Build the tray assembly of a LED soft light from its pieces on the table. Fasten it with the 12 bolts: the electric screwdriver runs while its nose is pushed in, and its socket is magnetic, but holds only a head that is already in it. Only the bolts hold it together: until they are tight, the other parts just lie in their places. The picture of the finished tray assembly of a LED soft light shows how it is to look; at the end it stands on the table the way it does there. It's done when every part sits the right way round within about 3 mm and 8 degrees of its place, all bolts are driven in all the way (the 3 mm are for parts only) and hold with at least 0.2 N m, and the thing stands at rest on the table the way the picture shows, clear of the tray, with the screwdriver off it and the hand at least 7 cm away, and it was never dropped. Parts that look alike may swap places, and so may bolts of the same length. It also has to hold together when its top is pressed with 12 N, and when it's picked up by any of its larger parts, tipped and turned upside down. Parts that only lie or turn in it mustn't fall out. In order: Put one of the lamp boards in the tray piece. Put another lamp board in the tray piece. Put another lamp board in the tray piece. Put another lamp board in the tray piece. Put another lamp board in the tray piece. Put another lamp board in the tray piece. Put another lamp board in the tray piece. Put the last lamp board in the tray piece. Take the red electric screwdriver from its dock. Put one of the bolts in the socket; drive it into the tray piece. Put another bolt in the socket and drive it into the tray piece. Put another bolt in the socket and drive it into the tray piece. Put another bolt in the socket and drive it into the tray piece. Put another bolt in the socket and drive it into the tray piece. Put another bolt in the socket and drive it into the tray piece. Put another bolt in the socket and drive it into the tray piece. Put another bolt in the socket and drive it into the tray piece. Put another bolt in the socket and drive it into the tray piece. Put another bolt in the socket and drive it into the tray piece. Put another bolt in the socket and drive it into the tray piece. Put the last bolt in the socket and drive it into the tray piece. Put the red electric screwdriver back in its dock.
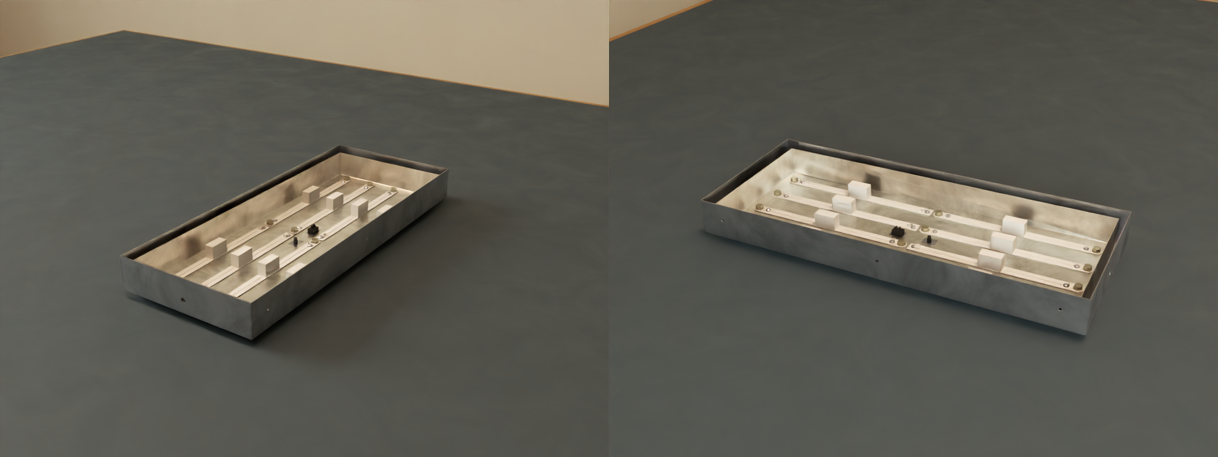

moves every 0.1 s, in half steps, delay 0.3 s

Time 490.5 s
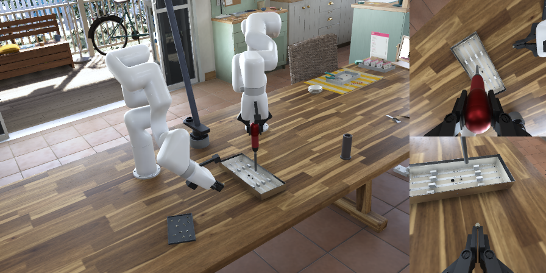C527 R500715561568570522531500405001e428590602 L538667581499600500400499501035e555590686

R501500498
hold
hold
hold
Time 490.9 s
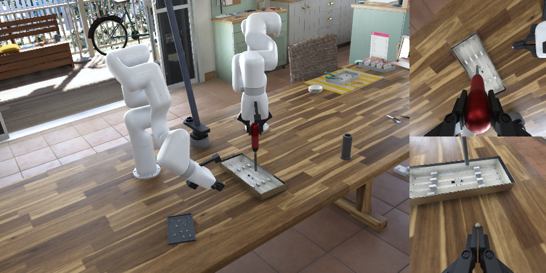C527 R500715561568570522531500405001e428590602 L538667581499600500400499501035e555590686

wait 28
L498498499
L495496497498500503500
L487492490498500508500
L480484483496500514500
L471482478494500517500
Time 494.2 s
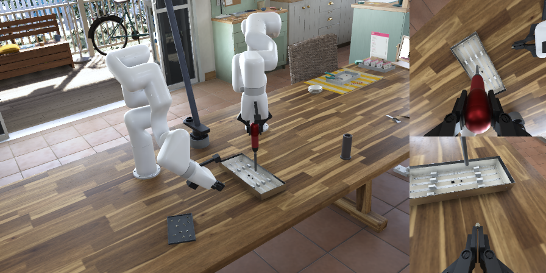C527 R500715561568570523531500405001e428590602 L537667581498600499400498501035e555590686

L465480469492500521500
L460482466492500525500
L461484465492500525500
L461492467493500524500
